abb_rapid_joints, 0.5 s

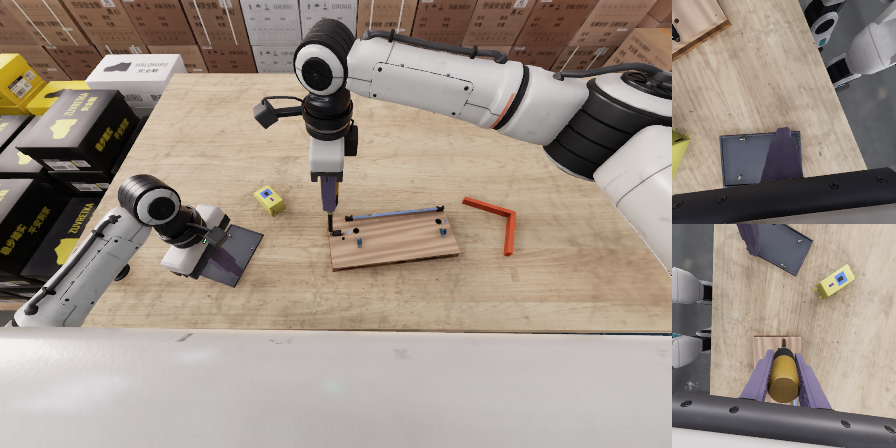R joints 81 8 -84 84 81 -93 -15, 456 19 181, 0 1 -100, 100 0 0, 34. L joints 10 37 -22 115 50 -102 111, 352 231 35, -4 -17 -98, -97 24 0, 0. Torso joints 406. Base. Camera 138 1 600, 52 1 -86, 1 -100 0
T_ROB_R: MoveAbsJ [81.3,8.4,-84.5,83.5,81.0,-92.8,-15.5], vmax, fine, tool0;
T_ROB_R: g_MoveTo 33.8;
T_ROB_L: MoveAbsJ [9.6,37.4,-22.1,114.6,49.6,-101.8,111.3], vmax, fine, tool0;
T_ROB_L: g_MoveTo 0.0;
Set_torso [406.1];
Set_base [0.0,0.0,0.0];

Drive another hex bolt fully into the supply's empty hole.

T_ROB_R: MoveAbsJ [80.4,8.8,-85.0,83.7,80.2,-92.0,-15.7], vmax, fine, tool0;
T_ROB_R: g_MoveTo 24.3;
T_ROB_L: g_MoveTo 1.6;
Set_base [0.0,-0.1,0.0];
